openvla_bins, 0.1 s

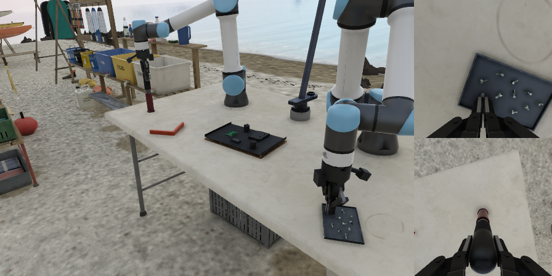R -348 -355 1736, 6 91 41, -39 -36 85, 36. L 356 196 875, 6 91 42, 8 41 -91, 2. Camera 590, -6 -91 -41

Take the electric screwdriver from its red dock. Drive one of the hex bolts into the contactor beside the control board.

128 128 128 128 128 128 62 128 128 128 128 128 128 9
